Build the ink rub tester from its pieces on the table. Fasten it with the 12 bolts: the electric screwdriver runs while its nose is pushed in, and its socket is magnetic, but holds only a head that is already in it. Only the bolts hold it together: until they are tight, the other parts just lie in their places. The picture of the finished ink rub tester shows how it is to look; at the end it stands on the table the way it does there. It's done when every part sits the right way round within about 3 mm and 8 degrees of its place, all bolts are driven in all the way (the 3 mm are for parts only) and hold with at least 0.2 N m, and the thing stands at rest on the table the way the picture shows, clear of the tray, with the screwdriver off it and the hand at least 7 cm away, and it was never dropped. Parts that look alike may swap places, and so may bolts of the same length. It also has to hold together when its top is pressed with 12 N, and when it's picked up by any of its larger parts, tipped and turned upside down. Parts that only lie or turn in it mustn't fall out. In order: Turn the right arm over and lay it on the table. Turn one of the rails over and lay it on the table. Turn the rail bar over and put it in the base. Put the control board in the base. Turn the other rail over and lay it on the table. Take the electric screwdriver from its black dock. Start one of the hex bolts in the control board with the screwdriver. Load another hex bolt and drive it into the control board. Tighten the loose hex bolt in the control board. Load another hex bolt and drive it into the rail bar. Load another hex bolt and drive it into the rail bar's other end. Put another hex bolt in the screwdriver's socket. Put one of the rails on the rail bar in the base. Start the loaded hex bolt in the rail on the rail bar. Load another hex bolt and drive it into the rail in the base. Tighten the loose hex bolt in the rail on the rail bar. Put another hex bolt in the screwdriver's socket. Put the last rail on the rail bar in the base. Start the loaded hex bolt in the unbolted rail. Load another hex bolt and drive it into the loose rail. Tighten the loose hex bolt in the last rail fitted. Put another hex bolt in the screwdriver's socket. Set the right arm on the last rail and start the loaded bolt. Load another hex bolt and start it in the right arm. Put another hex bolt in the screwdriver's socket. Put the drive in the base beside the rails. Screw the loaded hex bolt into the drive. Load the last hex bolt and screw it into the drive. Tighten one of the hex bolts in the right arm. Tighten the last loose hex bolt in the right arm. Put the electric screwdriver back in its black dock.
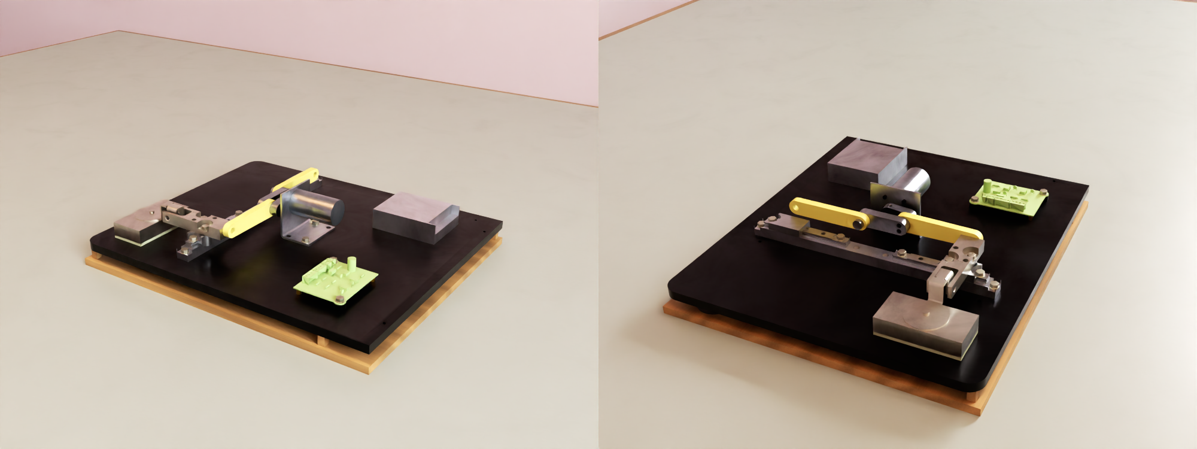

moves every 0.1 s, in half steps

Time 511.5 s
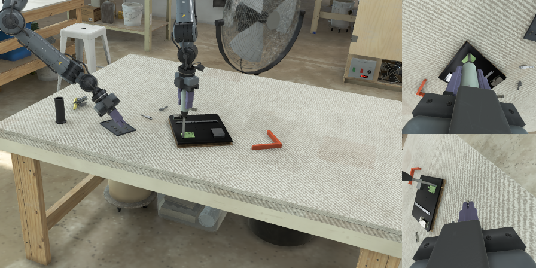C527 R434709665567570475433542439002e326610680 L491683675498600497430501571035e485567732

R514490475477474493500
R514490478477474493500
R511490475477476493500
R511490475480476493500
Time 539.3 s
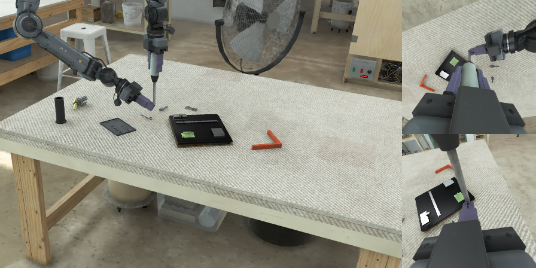C527 R463690674585546474471501404002e342612679 L461647676498600497430501571035e495545732

R500498500500486500500
R499496499
R500496500500508500500 L500498500501500499500
R502496504501522499500
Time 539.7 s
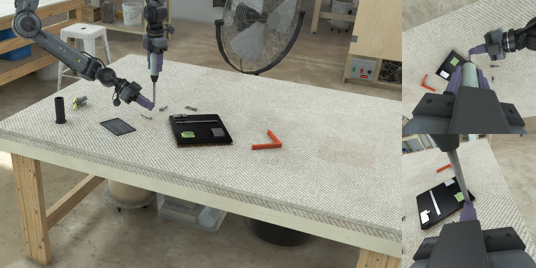C527 R463690674585546475471501404000e341612677 L460647676499600497430502571035e495545732

R500498506501524499500
R500498500499514499500
R500498497499498499500
R501498499499490499500 L501500499
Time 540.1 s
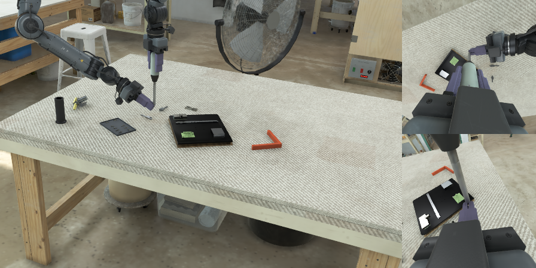C527 R463690674584546470466501406002e342614682 L461647677499600497430502571035e495545732

Re502492486
hold
hold
hold
hold
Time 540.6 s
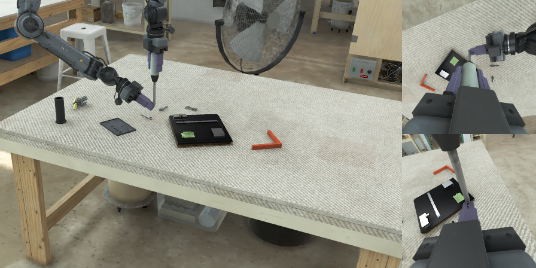C527 R463690674584546471467501406002e342613680 L461647677499600497430501571035e495545732

hold
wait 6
L500500500500494500500
L500500500500480500500
L500500500500468500500
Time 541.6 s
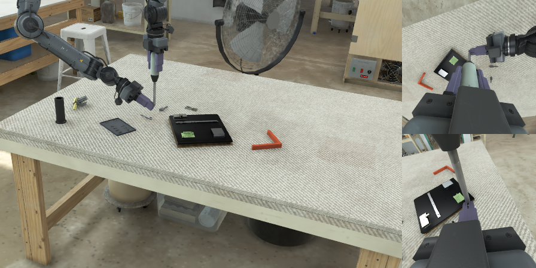C527 R463690674584546471467501406002e342613680 L460647677499600497425501566035e495545732

L501502501500464500500
L503500500500464500500
L501500501499464499500
L499500501499468499500
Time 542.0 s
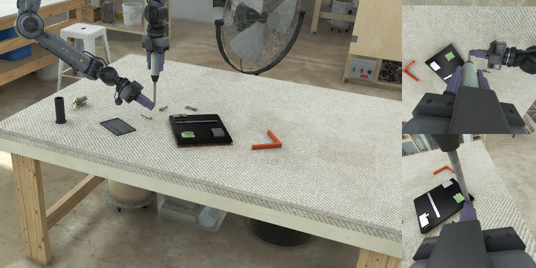C527 R463690674584546471467500406000e342613680 L460647676500600496410502543035e496548734

L500500500
hold
L503500500500500500500
L501500501
